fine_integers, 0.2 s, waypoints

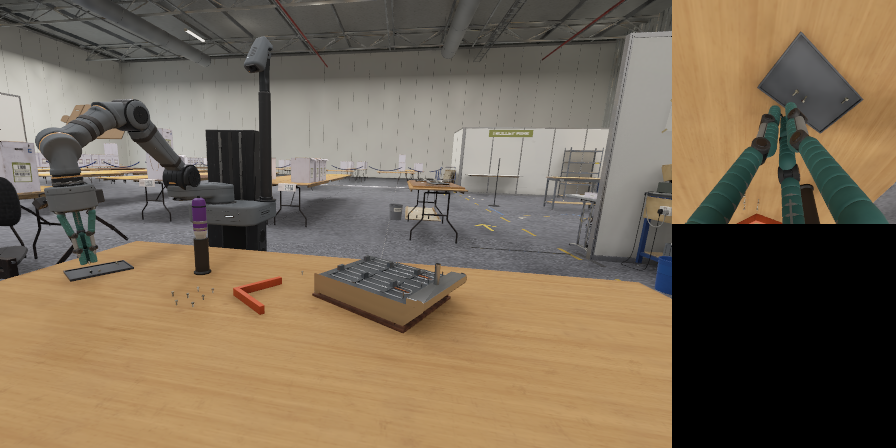R 609 -62 812, -6 8 -100, -62 -79 -3, 10. Base. Camera 1300 749 1086, -96 -18 -19, -19 98 2
60869,-6225,81248,-29166,10016,1251,965,0,0,0

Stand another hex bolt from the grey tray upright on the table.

61009,-4591,81248,-27806,11763,1801,879,-1,-3,0
